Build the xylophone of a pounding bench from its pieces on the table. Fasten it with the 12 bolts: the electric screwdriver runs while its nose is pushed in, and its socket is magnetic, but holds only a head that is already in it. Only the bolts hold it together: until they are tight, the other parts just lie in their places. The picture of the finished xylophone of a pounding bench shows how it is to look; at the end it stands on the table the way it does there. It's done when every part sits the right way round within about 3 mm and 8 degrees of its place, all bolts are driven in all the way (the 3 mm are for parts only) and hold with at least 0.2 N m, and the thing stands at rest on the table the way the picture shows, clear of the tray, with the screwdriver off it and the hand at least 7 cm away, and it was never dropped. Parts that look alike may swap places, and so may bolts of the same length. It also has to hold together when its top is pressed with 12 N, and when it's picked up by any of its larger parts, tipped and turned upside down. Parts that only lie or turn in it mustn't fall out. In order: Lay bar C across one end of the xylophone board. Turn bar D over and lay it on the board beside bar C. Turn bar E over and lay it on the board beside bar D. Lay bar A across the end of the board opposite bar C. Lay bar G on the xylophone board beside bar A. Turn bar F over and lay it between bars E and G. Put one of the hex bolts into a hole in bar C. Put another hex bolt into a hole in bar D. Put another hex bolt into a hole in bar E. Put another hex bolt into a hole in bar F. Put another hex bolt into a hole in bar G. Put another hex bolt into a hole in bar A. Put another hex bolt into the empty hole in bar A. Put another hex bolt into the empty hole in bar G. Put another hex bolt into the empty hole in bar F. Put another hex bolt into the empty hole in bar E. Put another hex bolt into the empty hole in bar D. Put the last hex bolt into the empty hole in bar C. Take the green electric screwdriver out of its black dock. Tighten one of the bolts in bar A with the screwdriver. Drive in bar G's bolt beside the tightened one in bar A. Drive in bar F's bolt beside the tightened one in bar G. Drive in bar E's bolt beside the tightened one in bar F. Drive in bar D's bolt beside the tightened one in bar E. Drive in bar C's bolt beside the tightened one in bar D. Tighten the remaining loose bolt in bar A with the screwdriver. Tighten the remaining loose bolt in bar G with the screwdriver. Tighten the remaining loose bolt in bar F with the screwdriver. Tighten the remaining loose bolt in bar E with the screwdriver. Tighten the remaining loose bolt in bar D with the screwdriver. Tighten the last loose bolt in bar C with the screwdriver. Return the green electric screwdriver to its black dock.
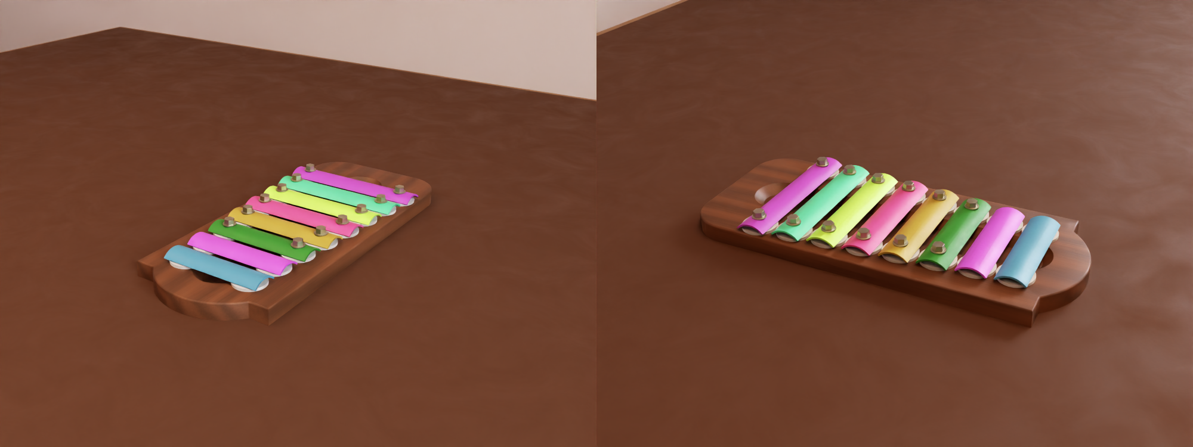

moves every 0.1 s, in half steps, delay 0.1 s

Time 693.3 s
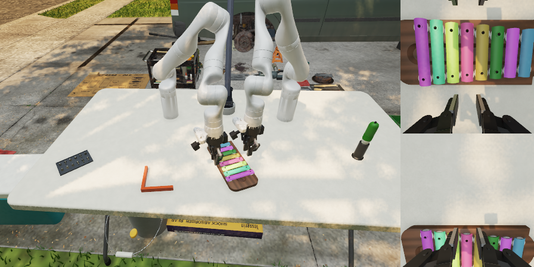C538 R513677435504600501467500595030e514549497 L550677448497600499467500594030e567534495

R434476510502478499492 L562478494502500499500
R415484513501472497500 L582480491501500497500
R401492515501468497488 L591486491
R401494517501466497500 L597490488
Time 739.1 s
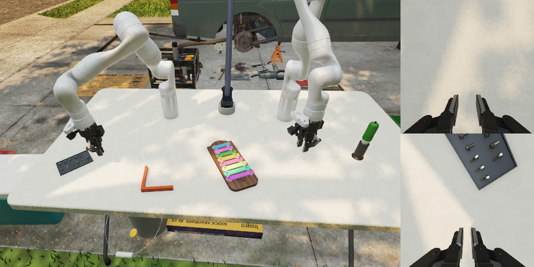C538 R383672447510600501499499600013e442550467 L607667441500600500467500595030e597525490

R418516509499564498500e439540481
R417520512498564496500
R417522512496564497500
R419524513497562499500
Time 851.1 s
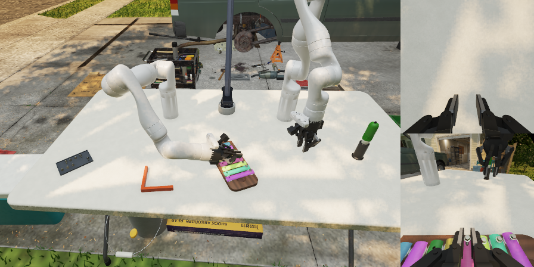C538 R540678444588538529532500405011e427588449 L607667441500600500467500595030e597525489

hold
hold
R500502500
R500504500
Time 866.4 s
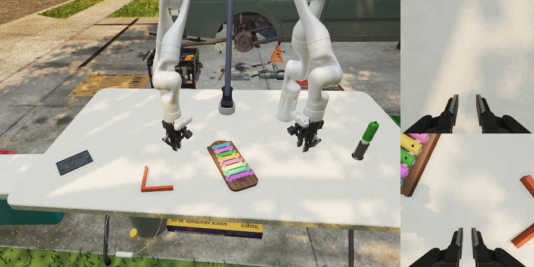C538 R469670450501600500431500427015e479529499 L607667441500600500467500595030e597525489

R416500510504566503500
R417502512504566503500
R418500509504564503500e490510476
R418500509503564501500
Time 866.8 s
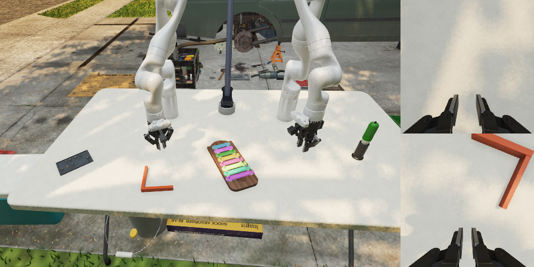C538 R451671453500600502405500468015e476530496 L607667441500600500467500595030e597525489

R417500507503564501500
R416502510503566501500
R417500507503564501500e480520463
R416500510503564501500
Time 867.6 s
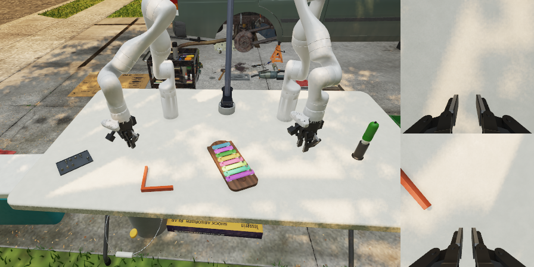C538 R418671456503600505415500553015e466537482 L607667441500600500467500595030e597525490

R418502509501566497500
R418502509501566497500
R416502510501564497500
R418502509501564497500
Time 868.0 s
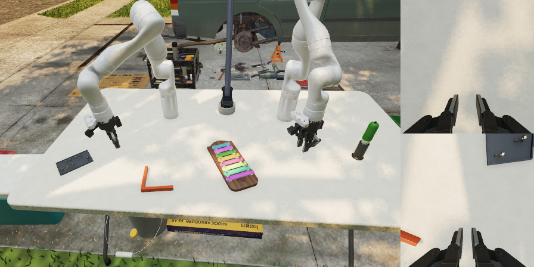C538 R399671458507600503455500589015e456543473 L607667441500600500467500595030e597525490

R419504508501564497500
R418508509501564497500e439542467
R417512507501564497500
R417514507499564498500
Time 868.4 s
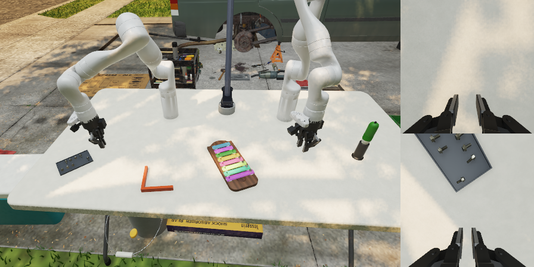C538 R383671460510600501494500600015e443551467 L607667441500600500467500595030e597525490

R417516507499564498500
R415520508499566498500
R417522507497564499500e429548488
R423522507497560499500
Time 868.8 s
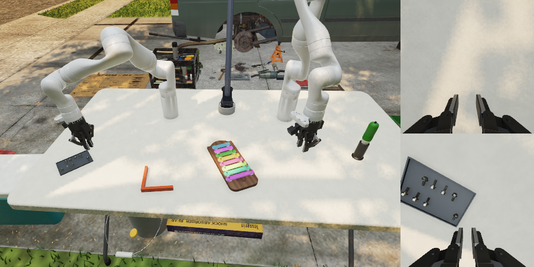C538 R364676461510599495547499589015e428560462 L607667441500600500467500595030e597525490

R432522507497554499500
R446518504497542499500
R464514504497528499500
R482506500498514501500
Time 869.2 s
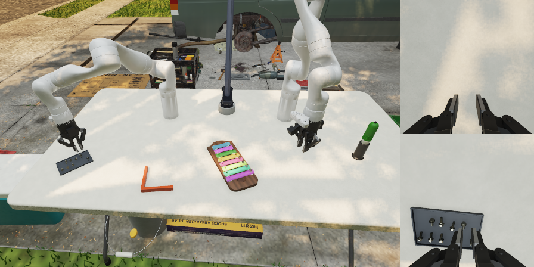C538 R350680463509599491574500567015e416569461 L607667441500600500467500595030e597525490

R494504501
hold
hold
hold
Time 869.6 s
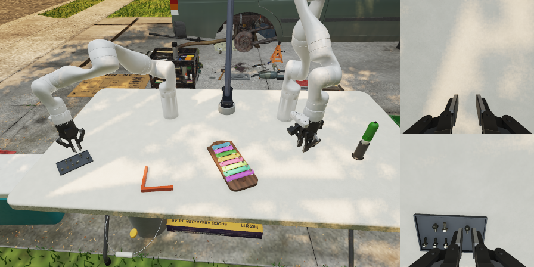C538 R349680463508599490577500564015e414570461 L607667441500600500467500595030e597525489

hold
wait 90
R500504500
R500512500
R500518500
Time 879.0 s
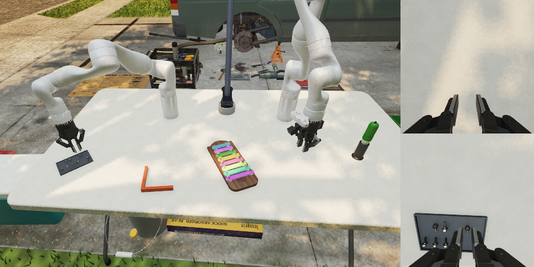C538 R349680463508599490577500564015e414570461 L607667441500600500467500595030e597525489

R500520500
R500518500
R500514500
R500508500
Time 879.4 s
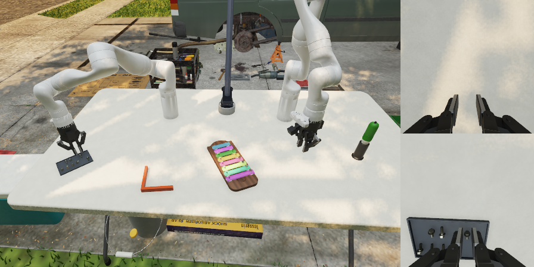C538 R349684463508599490577500564015e413572461 L607667441500600500467500595030e597525489

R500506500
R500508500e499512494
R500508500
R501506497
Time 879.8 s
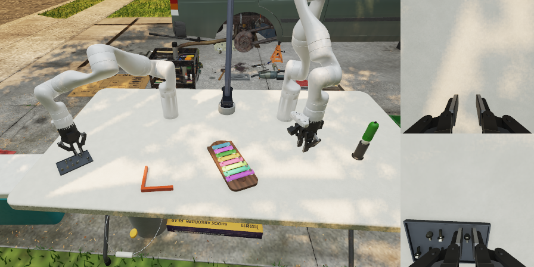C538 R349686463508599490577500564015e413573460 L607667441500600500467500595030e597525489

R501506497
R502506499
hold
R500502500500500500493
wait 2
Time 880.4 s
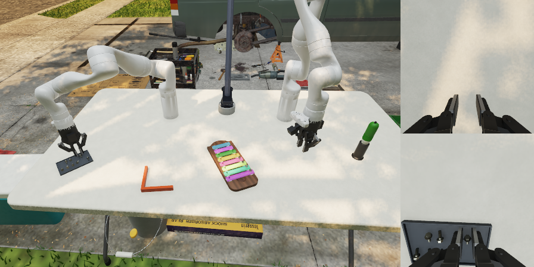C538 R349687463508599490577500564015e413574460 L607667441500600500467500595030e597525489

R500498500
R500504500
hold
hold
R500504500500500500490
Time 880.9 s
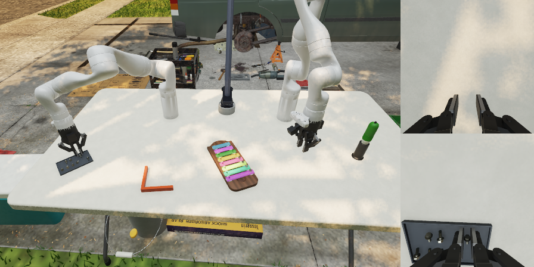C538 R349687463508599490577500564011e413574460 L607667441500600500467500595030e597525489

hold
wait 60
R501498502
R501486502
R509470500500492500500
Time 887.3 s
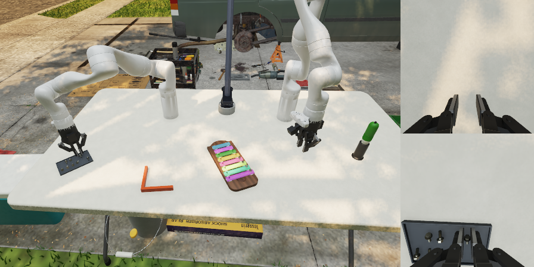C538 R349687463508599490577500564011e413574460 L607667441500600500467500595030e597525489

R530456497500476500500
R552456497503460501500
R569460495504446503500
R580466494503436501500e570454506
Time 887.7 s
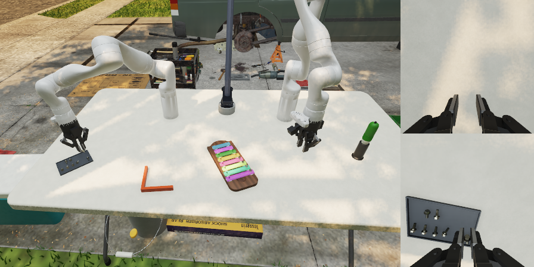C538 R356679462509599492562501579011e419567461 L607667441500600500467500595030e597525489

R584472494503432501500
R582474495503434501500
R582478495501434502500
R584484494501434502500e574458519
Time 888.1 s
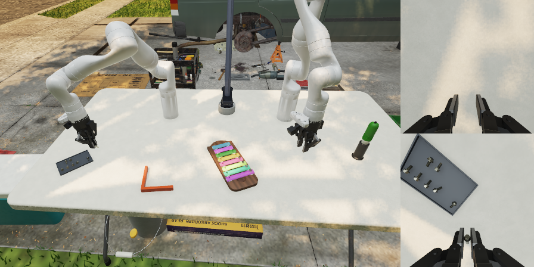C538 R372673461510599497524500597011e433557464 L607667441500600500467500595030e597525489

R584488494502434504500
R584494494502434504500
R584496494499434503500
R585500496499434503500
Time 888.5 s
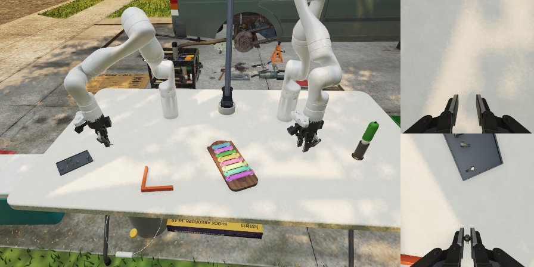C538 R389671460508600502476500597011e448548469 L607667441500600500467500595030e597525489

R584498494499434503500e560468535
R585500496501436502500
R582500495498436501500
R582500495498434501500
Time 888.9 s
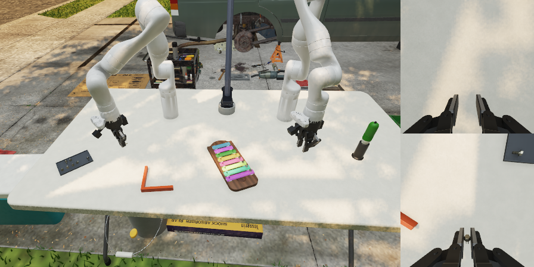C538 R409671459504600505429500571011e460540477 L607667441500600500467500595030e597525489

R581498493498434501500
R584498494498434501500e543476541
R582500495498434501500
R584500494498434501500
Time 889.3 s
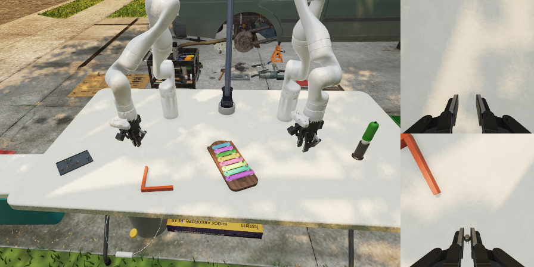C538 R426670458501600505404500529011e468535486 L607667441500600500467500595030e597525489

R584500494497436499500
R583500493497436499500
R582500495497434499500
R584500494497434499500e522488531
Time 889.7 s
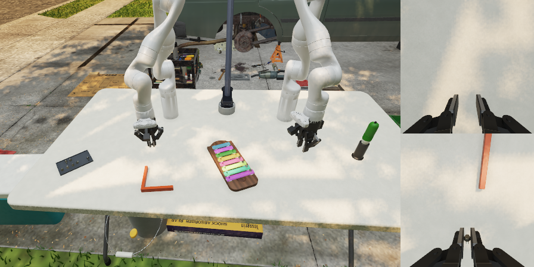C538 R444671457499600503402500481011e474531494 L607667441500600500467500595030e597525489

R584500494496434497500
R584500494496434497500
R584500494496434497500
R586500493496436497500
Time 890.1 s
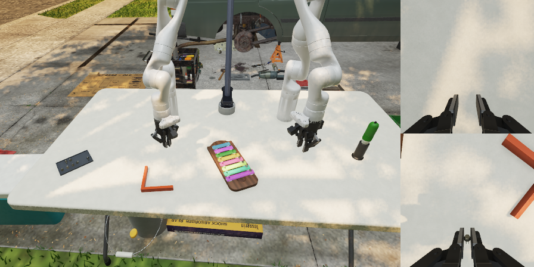C538 R459671456499600501418500442011e478528500 L607667441500600500467500595030e597525489

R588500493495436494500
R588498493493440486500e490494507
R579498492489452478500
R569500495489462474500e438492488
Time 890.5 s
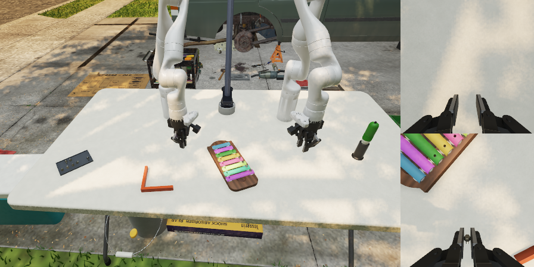C538 R480671454506600497457500410011e478527503 L607667441500600500467500595030e597525489

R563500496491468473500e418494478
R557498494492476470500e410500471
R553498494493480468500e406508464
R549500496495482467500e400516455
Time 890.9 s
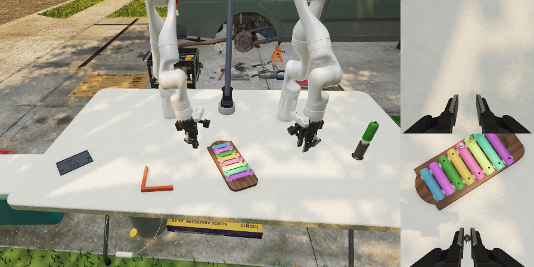C538 R493671453525597494478500402011e465526499 L607667441500600500467500595030e597525489

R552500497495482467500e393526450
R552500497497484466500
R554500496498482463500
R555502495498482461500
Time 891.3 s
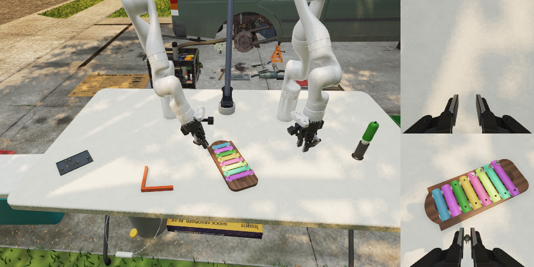C538 R505671453547588496492500400011e447531490 L607667441500600500467500595030e597525489

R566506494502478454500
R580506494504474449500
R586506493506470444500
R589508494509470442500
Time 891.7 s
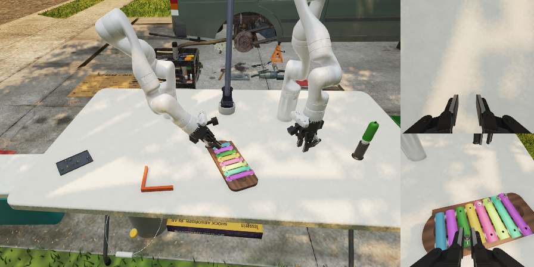C538 R518671452568573505508500400011e426548473 L607667441500600500467500595030e597525489

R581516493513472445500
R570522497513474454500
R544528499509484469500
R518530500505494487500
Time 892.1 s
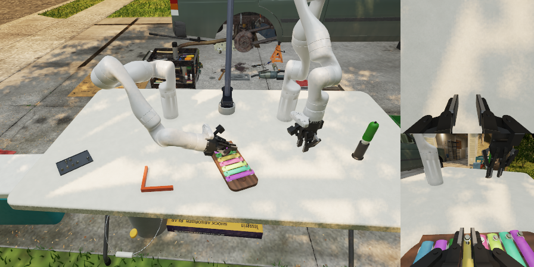C538 R536674451588539528530500405011e417582454 L607667441500600500467500595030e597525490

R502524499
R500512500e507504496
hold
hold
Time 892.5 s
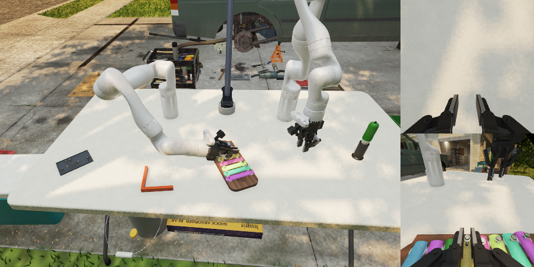C538 R537678451588536529532500405011e417592450 L607667441500600500467500595030e597525489

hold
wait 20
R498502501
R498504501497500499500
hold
